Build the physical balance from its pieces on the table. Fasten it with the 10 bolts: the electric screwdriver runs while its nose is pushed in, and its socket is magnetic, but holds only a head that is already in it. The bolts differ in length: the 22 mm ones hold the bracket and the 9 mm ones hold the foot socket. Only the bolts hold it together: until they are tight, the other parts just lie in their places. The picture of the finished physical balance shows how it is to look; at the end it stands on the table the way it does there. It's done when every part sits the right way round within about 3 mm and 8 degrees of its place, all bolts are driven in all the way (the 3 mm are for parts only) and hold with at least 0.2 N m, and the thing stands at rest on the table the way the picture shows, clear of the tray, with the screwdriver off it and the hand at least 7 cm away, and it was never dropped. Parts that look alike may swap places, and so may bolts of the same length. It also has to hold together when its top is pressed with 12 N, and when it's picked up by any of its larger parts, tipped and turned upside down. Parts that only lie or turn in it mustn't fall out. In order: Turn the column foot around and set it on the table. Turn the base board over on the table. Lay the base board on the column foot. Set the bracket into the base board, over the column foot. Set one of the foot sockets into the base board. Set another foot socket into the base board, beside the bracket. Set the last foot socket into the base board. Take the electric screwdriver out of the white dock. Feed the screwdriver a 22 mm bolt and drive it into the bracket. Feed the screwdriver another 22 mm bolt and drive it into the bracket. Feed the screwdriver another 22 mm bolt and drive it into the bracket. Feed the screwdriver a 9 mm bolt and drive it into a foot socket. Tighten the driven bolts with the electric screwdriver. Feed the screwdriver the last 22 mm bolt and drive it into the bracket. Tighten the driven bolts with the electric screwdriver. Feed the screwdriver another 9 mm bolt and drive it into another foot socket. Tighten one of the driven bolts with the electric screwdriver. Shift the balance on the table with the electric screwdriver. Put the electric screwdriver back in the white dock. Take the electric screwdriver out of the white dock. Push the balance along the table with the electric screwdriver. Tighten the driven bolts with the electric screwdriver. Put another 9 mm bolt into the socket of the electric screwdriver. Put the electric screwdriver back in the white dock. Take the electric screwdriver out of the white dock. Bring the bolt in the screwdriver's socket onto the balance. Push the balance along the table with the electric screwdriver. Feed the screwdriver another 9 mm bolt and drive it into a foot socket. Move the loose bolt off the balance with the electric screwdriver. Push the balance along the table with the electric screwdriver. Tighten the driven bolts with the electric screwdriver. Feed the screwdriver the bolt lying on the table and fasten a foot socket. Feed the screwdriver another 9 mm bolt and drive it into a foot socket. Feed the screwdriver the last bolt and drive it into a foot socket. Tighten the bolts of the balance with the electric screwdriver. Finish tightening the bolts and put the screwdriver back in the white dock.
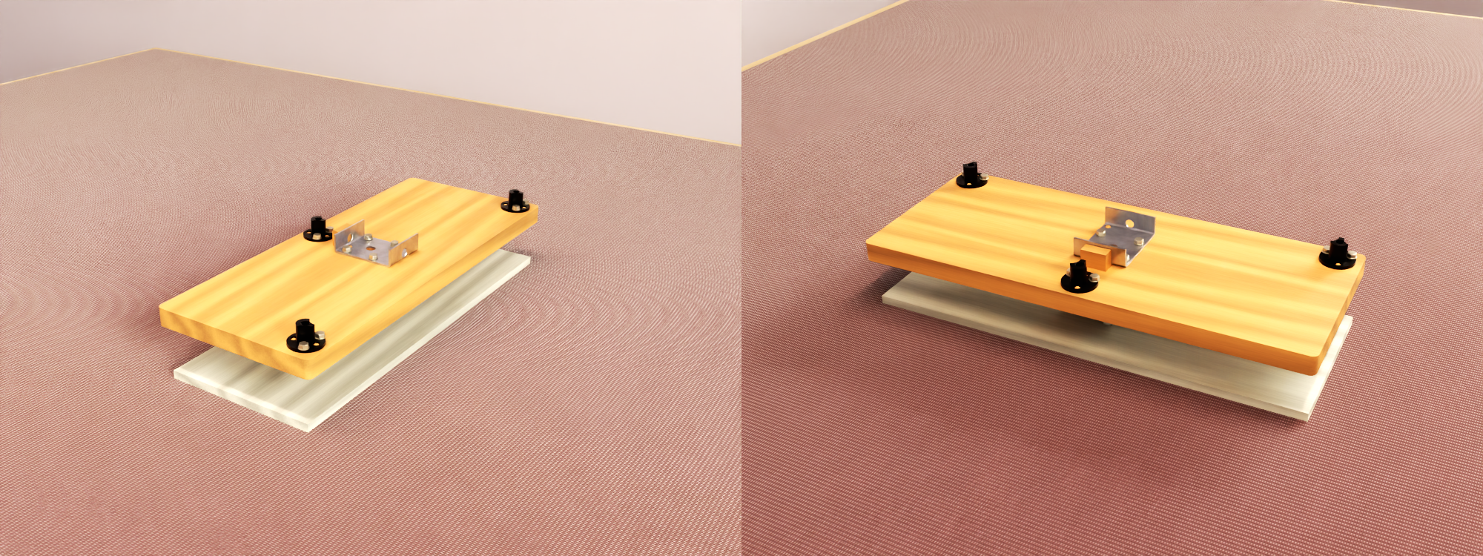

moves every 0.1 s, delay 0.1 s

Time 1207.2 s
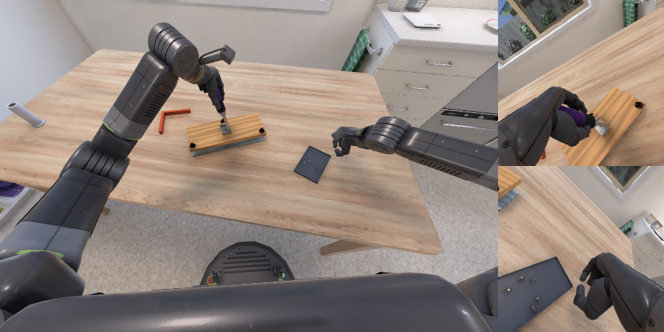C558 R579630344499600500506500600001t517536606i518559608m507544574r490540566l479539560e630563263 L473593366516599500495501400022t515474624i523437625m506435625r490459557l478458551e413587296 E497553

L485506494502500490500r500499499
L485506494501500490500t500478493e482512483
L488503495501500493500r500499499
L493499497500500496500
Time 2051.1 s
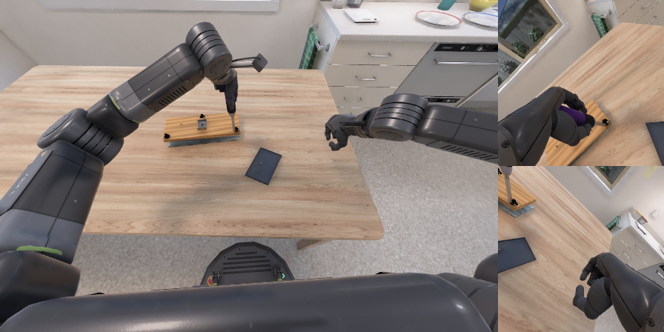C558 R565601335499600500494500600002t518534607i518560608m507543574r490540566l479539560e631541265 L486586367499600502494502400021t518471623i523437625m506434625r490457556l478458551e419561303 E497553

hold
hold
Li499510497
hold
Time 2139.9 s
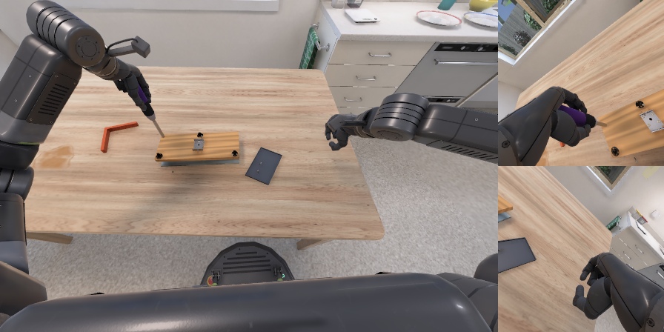C558 R564601334499600500493500600002t518534607i518560608m507543574r490540566l479539560e630541264 L419580354498600492519493402022t516473624i524436625m506434624r490457556l478458550e383565277 E497553

hold
hold
hold
hold
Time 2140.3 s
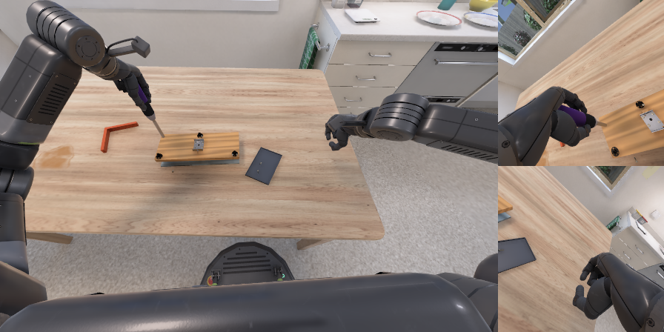C558 R564601334499600500493500600002t518534607i518560608m507543574r490540566l479539560e630541264 L419580354498600492519493402022t516473624i524436625m506434624r490457556l478458550e383565277 E497553

hold
hold
hold
hold
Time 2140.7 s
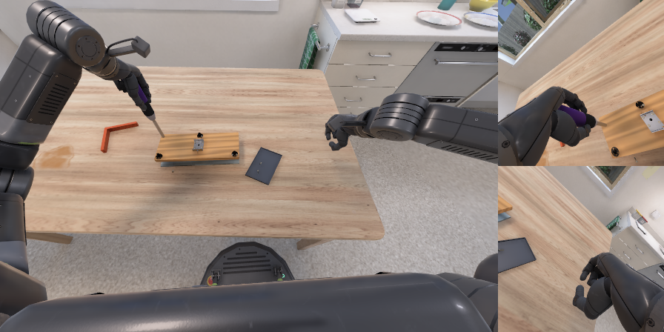C558 R564601334499600500493500600002t518534607i518560608m507543574r490540566l479539560e630541264 L419580354498600492519493402022t516473624i524436625m506434624r490457556l478458550e383565277 E497553

hold
hold
hold
hold
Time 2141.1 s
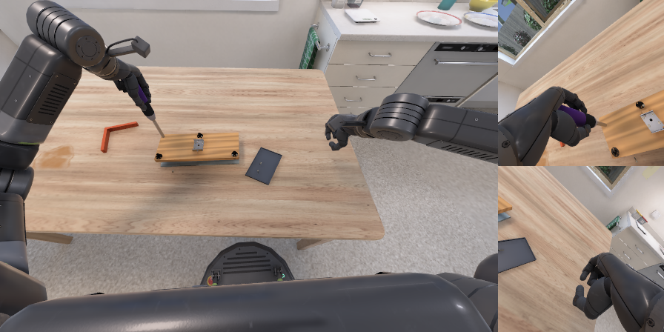C558 R564601334499600500493500600002t518534607i518560608m507543574r490540566l479539560e630541264 L419580354498600492519493402022t516473624i524436625m506434624r490457556l478458550e383565277 E497553

hold
hold
hold
hold
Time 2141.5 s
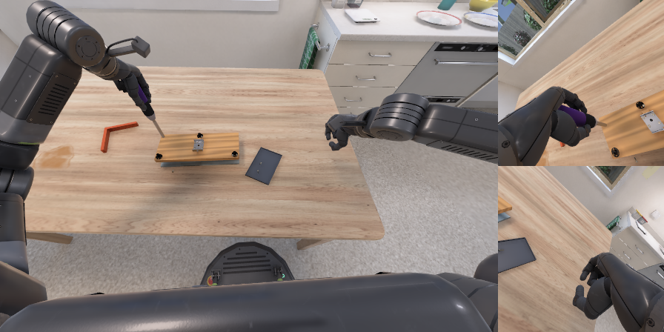C558 R564601334499600500493500600002t518534607i518560608m507543574r490540566l479539560e630541264 L419580354498600492519493402022t516473624i524436625m506434624r490457556l478458550e383565277 E497553

hold
hold
hold
L500497499
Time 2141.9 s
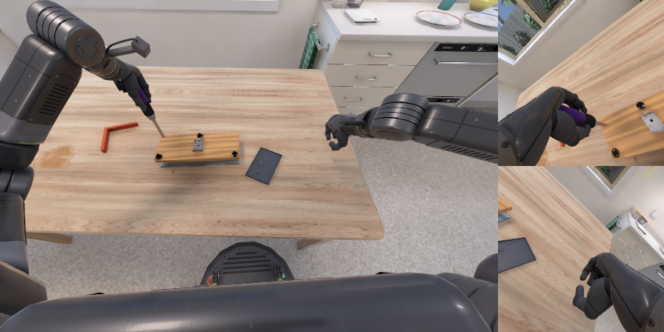C558 R564601334499600500493500600002t518534607i518560608m507543574r490540566l479539560e630541264 L419580354498600492519493402022t516473624i524436625m506434624r490457556l478458550e383565277 E497553

L499495501
L500492503501500500500
L501488506
L502485508503501500500
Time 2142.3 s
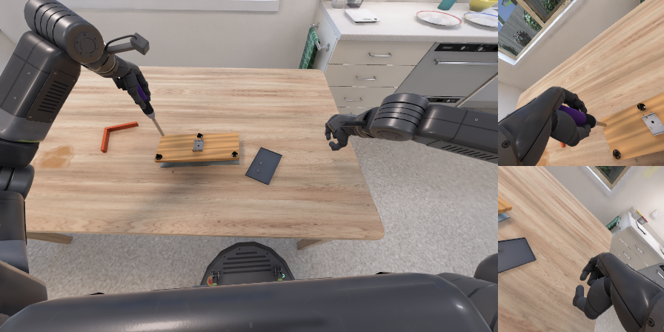C558 R564601334499600500493500600002t518534607i518560608m507543574r490540566l479539560e630541264 L419578355498600493519493402022t516473624i524436625m506434624r490457556l478458550e384564277 E497553

L505484508507503500500
L510486506511504499500
L515491502515506499500
L519498498519508500500
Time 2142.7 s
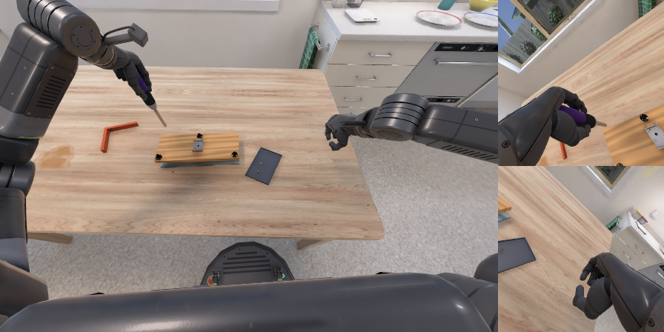C558 R564601334499600500493500600002t518534607i518560608m507543574r490540566l479539560e630541264 L423573359498600507514507401022t516473624i524436625m506434624r490457556l478458550e384564277 E497553

L522503495522509500500e487516477
L524506494524509499500
L524509494524510499500
L524513495524510500500
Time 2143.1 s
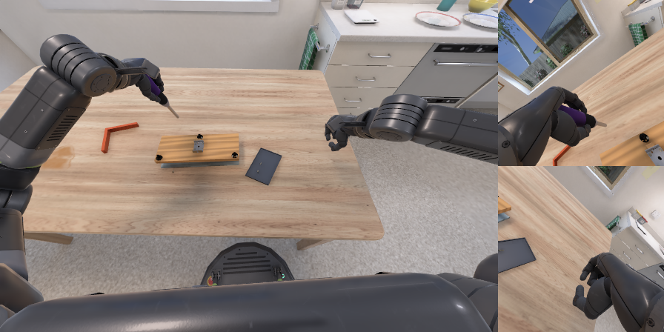C558 R567607338499600500495500600002t518534607i518560608m507543574r490540566l479539560e632546266 L436581365502593538499538407022t516473624i524436625m506434624r490457556l478458550e381577276 E497553

L523515497524510500500
L521516499523510499500
L517514500520509499500m499511496
L513511501516507499500
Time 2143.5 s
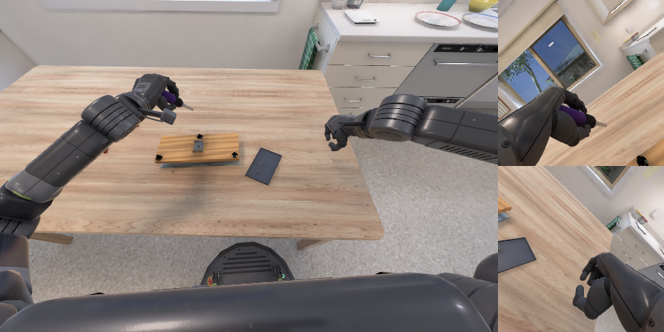C558 R567607338499600500495500600002t518534607i518560608m507543574r490540566l479539560e632546266 L445587366509577563488564424022t516473624i524436625m506434624r490457556l478458550e380588267 E497553

L509508500511505500500
L506505500507503500500
hold
Lt500478493
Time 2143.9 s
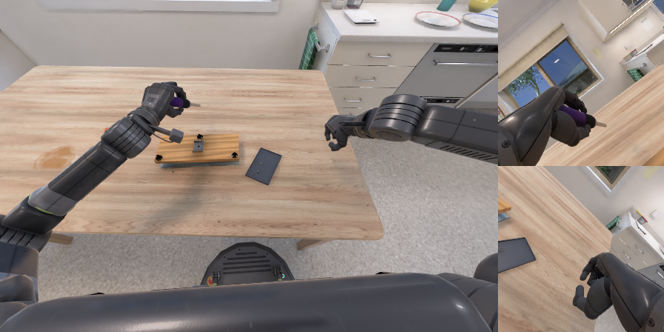C558 R567607338499600500495500600002t518534607i518560608m507543574r490540566l479539560e632546266 L448589367513569571485572432022t516473624i523436625m505434624r490457556l478458550e382593264 E497553

L500498499501500500500i499508498
hold
hold
hold
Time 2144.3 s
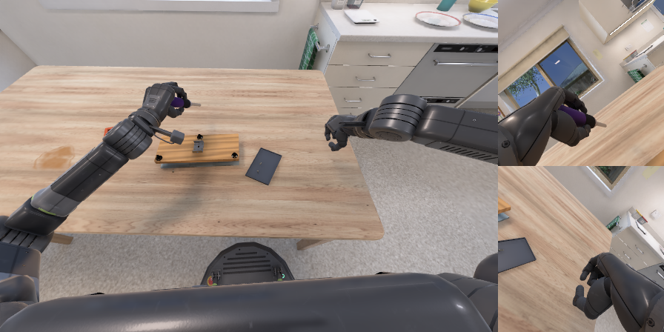C558 R567607338499600500495500600002t518534607i518560608m507543574r490540566l479539560e632546266 L448589367513569571485573433022t515473624i524437625m505434624r490457556l478458550e382594263 E497553

hold
B497502499
B488509496
B476518492
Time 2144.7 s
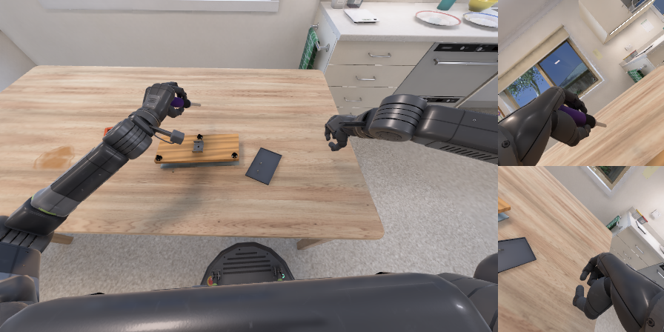C558 R567607336499600499496501600002t518534607i518560608m507543574r490540566l479539560e631546264 L448590366513569571485572433022t515473624i524437625m505434624r490457556l478458550e381594262 E497553

B465526489
B457532487
B452535485
B452535484
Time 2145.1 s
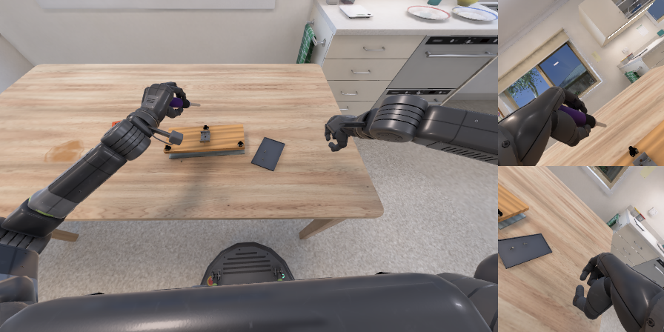C557 R563604331499600500495500600002t518534607i518560608m507543574r490540566l479539560e628544261 L443587360513569572485573433022t515473624i524437625m505434624r490457556l478458550e378591256 E497553

B456533485
B462529488
B471522491
B482513494
